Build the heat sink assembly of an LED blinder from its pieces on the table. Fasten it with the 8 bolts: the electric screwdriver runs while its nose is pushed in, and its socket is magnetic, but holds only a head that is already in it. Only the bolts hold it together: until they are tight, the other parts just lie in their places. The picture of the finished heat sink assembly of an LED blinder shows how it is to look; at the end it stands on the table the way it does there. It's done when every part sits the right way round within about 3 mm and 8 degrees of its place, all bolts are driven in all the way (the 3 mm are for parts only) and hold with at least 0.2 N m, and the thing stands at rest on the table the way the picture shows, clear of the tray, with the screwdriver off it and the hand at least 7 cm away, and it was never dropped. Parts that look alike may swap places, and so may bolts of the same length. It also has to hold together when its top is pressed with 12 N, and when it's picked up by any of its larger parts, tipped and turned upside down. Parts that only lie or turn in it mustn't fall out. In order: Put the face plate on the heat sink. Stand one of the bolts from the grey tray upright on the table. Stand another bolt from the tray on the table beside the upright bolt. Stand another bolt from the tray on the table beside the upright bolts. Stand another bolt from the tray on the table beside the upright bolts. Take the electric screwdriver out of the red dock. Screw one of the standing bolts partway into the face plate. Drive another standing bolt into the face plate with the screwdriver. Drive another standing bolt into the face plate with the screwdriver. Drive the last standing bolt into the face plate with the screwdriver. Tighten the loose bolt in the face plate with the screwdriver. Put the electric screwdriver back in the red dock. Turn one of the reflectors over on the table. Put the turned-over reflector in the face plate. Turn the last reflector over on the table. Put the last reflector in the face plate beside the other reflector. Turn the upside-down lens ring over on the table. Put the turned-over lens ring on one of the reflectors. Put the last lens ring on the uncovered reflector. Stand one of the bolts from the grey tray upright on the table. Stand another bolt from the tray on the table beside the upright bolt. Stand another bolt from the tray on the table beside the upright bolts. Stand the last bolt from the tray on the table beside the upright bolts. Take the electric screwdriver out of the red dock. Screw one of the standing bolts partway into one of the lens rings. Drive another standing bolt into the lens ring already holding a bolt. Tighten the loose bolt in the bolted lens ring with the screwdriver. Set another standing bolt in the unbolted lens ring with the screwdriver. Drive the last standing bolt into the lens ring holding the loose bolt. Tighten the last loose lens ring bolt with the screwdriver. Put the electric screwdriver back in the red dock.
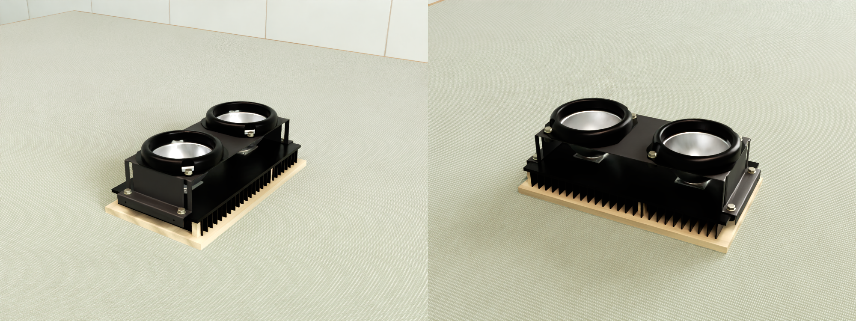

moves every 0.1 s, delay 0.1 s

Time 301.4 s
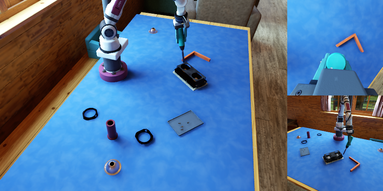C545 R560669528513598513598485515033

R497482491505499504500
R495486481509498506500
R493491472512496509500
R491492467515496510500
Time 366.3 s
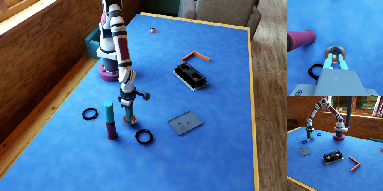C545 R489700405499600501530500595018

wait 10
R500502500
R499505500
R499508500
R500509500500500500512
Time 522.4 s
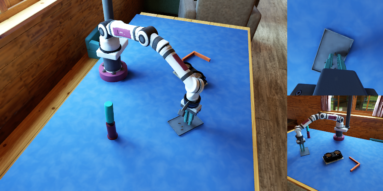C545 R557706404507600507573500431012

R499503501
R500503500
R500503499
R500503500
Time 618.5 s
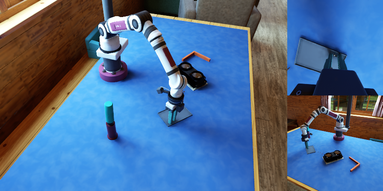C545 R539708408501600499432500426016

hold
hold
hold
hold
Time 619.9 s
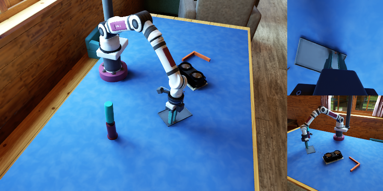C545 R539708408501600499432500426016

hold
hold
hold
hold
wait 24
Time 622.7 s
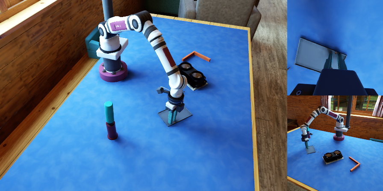C545 R539708408501600499432500426016

hold
hold
hold
hold
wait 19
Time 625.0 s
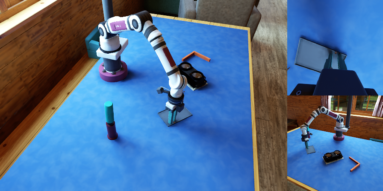C545 R539708408501600499432500426016

hold
hold
hold
hold
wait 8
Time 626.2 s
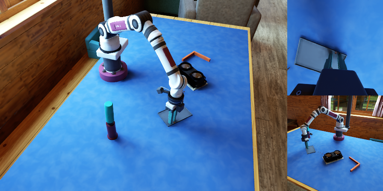C545 R539708408501600499432500426016

hold
hold
hold
hold
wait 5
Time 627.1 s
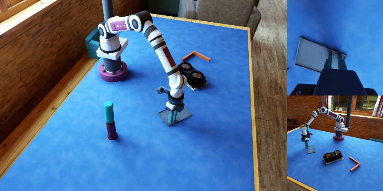C545 R539708408501600499432500426016

hold
hold
hold
hold
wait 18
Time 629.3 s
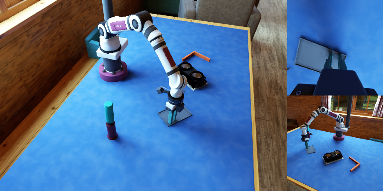C545 R539708408501600499432500426016

hold
hold
hold
hold
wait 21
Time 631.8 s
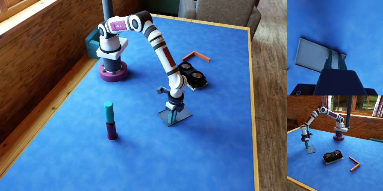C545 R539708408501600499432500426016

hold
hold
hold
hold
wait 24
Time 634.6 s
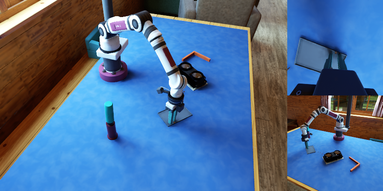C545 R539708408501600499432500426016

hold
hold
hold
hold
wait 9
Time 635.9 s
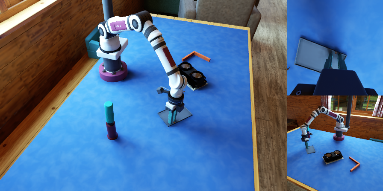C545 R539708408501600499432500426016

hold
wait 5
R500497500
R500494500500500500496
R501490499500501500500
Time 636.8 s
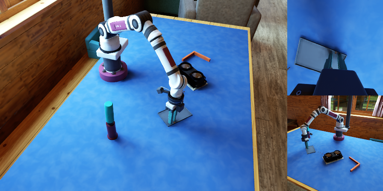C545 R539707408501600499432500426016

R502488497500503500500
R505490495500506500500
R507496493500508500500
R507501493500508500500
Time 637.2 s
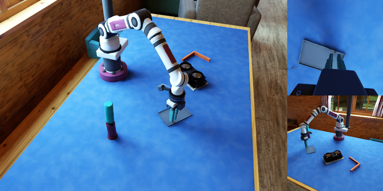C545 R541703406501600499428500431012

R505504495500506500500
R503505497
R501504499500501500500
R500503499
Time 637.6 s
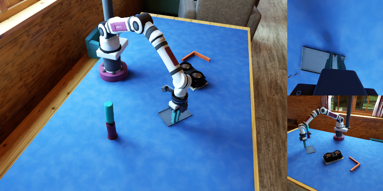C545 R543705404500600499423500436012

hold
hold
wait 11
R500501500
R500502501
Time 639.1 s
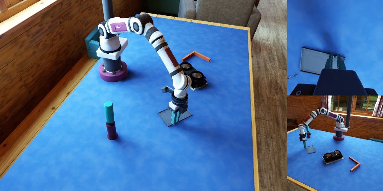C545 R543705404500600499423500436012

R500503501
hold
R500502500
R500502500
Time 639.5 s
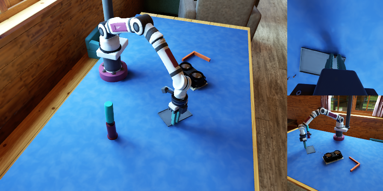C545 R543706405500600499423500436012

R501502500
R501502500
R500502500
R499502500
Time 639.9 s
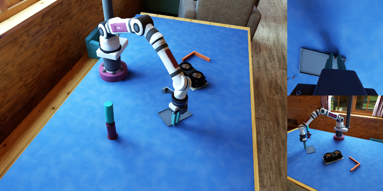C545 R543707404501600499423500436011

R500500500
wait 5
R499500500500500500488
hold
R500500500
hold
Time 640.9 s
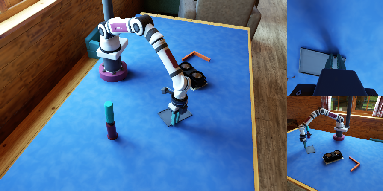C545 R543707404500600499423500436006

hold
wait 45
R500497500
R500493501
R500489501499501500500
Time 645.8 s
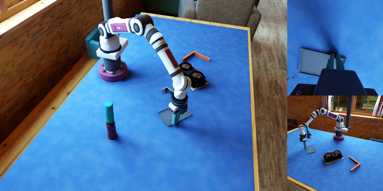C545 R543706405500600499423500436006

R500486501499503501500
R500487504498507502500
R500490507495512503500
R501493510493517504500
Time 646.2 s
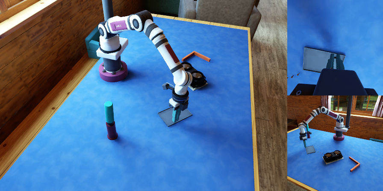C545 R543701406499600496419497442006

R502493513492522504500
R502492515490525505500
R501493516490526506500
R501494516490526506500
